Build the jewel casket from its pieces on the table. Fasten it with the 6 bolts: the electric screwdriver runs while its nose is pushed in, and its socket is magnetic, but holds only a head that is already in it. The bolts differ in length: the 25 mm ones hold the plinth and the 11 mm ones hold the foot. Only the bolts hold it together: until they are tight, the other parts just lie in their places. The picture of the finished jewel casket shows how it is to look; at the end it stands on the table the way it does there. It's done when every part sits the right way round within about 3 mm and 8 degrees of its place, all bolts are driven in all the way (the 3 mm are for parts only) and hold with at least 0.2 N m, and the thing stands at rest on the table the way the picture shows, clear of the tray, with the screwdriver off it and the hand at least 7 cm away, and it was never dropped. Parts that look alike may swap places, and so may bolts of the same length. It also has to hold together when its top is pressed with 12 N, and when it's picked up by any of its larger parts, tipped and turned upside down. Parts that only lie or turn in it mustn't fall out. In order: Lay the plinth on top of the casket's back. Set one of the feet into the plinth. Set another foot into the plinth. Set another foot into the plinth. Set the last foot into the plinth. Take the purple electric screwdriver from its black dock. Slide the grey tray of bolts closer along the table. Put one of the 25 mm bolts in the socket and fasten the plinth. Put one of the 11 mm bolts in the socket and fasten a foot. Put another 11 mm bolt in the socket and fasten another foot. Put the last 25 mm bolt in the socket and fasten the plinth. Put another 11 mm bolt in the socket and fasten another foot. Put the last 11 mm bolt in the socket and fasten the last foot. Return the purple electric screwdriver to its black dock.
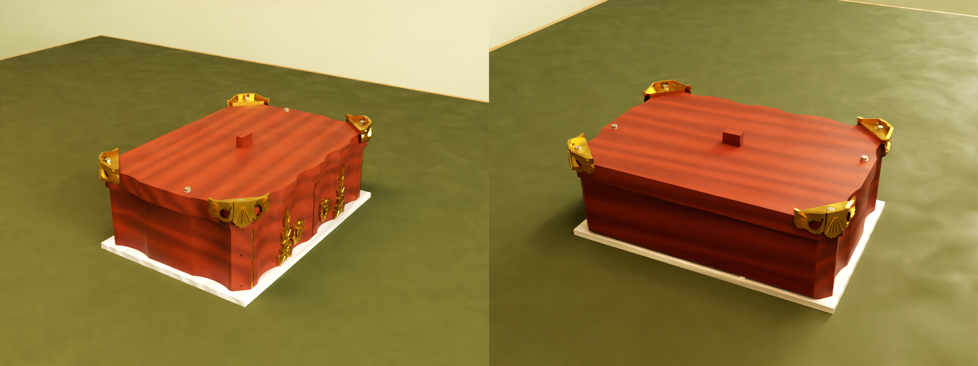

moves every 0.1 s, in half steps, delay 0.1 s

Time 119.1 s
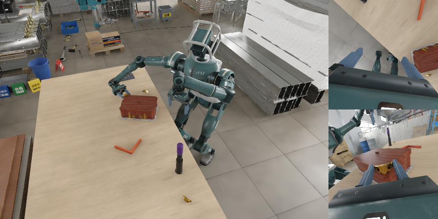C540 R421772619561499421421500439053e446739694 L515725519500600500424500566110e584700521

R500504500
hold
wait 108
R500504500502502501514
R500504500502502501513
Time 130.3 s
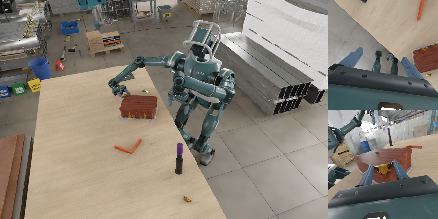C540 R421772619562498421421500438053e446739693 L516725519500600500424500566110e584700521

R500504500500500500500
hold
R495496504
R485488519
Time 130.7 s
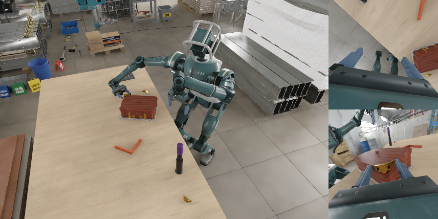C540 R421773619562499421421501438066e446739693 L515725519500600500424500566110e584700521

R479472529502500501500
R481444529503500502500
R491436532511496509505
R494472554527492525500
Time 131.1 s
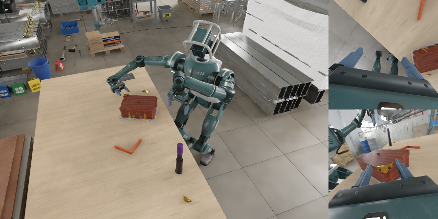C540 R417766624562500421421501438066e447737696 L515725519500600500424500566110e584700521

R493520577541488537500
R490562579545488539497
R489584568539490533500
R493588549526492524500
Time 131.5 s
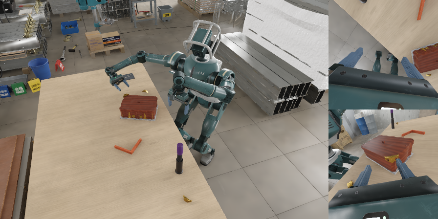C540 R416768638563534430426500433068e449731702 L516725519500600500424500566110e584700521

R495578534516494516500
R498562520510496510500
R499544513508498507500
R499522506
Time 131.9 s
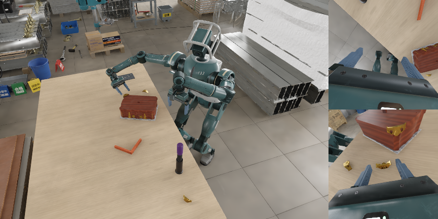C540 R415784646560551439429500430068e449733702 L515725519500600500424500566110e584700521

hold
hold
hold
hold
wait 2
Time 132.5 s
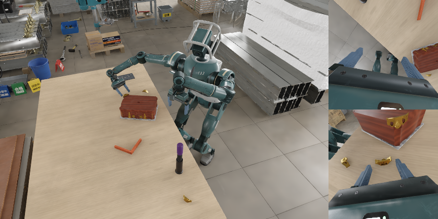C540 R415787646560553440429501430068e449733702 L515725519500600500424500566110e584700521

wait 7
R504504498
R508512493499502502500
R513520489
R514522487
R512520486
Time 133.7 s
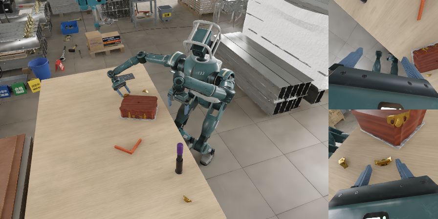C540 R416789645559553439428500430068e450733703 L515725519500600500424500566110e584700521

R511518488
R508512493
R505506496
hold
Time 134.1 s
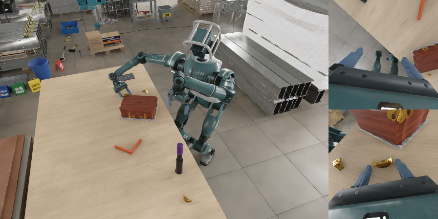C540 R419793643559553439428500430068e450734703 L515725519500600500424500566110e584700521

R500502500502500501460
R500502500500500500460
R498500499499502502460
R498502499499502502460
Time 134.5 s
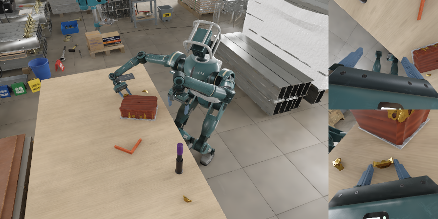C540 R419793643559553440428500430053e450734703 L516725519500600500424500566110e584700521

R498502499499500502490
R500502500500500500490
R500502500500500500490
hold
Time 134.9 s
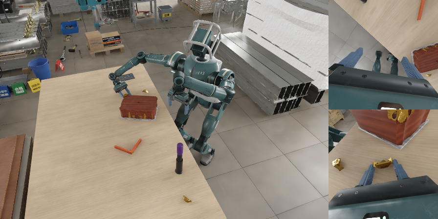C540 R419793643559553439428500430052e450734703 L516725519500600500424500566110e584700521

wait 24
R498492499
R498472499
R500446496502498504500
R501426487507490508500
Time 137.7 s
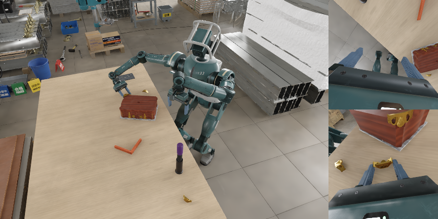C540 R418791643559553439428500430052e450733704 L515725519500600500424500566110e584700521

R500416475511484513500
R501414466515478518500e488476481
R500414459518470524500
R498418455521466532500
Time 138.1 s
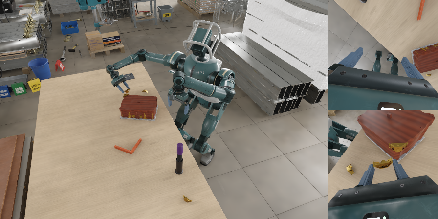C540 R419771637559566453438499421052e450729704 L515724519500600500425500566110e585700521

R498428451522462538500
R497436445522458542500e475466431
R495448440518456545500
R492460440513456546500
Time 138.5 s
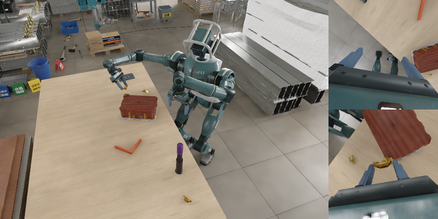C540 R418757626546587481464499407052e444723692 L515725519500600500424500566110e585699521

R491470439510456547500
R489478439506456550500
R489486434503454552500
R490494432497456549500e501480470
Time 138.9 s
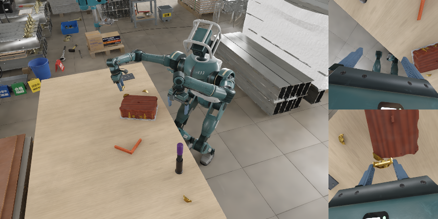C540 R416751613516599498497498400052e442717679 L515725519500600500424500566110e585699521

R491502431493456549500
R490510428488456549500
R490520428485456547500
R491532426482456545500
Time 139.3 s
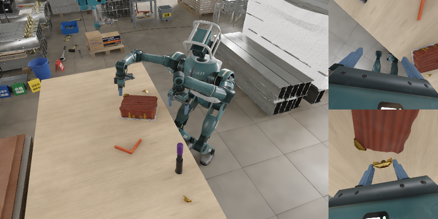C540 R414752598481598492530498405052e442714674 L515724519500600500424500566110e584700521

R492542429481460542500
R494550437481466533500
R497550448483472525500
R500542463486480517500
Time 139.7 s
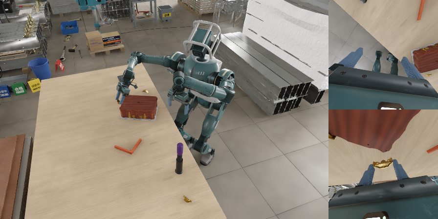C540 R412759585461588474554499416052e441718673 L515725519500600500424500566110e584700521

R501530478490488510500
R500516491
hold
hold
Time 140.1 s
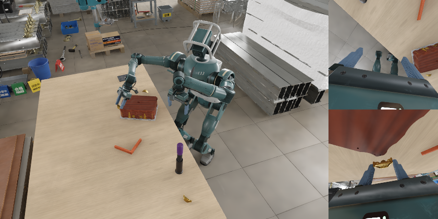C540 R412766579456582463562498422052e441722674 L515725519500600500424500566110e584700521

hold
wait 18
R501504503
R502508504501502503500
R503510506501504503500
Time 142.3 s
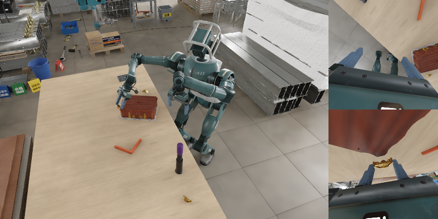C540 R412766579456582464562498421052e441722674 L515725519500600500424500566110e584700521

R504510505500504500500
R504510505
R502510504500502500500
R502510504
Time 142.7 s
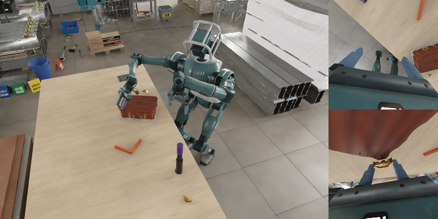C540 R413768580455582465560499420052e441723675 L515725519500600500424500566110e584700521

R504510505
R502510504
R502512501
R502512501
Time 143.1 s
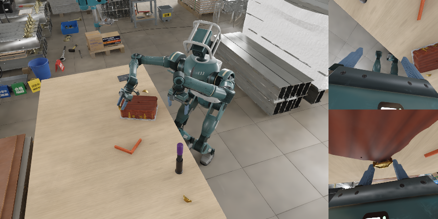C540 R414770581454582465560499420052e441723675 L515725519500600500424500566110e584700521

R503510499
R500500500
hold
hold
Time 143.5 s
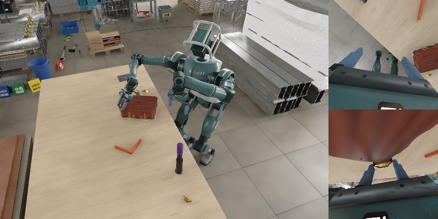C540 R414771581454582465560499420052e441724675 L515725519500600500424500566110e584700521

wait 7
R503500499
R504500500
R506500501501500498500
R505500503
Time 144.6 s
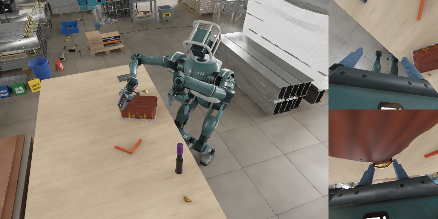C540 R414771581454582465560499420052e441724675 L515725519500600500424500566110e584700521

R507502504
R506502506500498500500
R506502506501498498500
R507502504502502497500
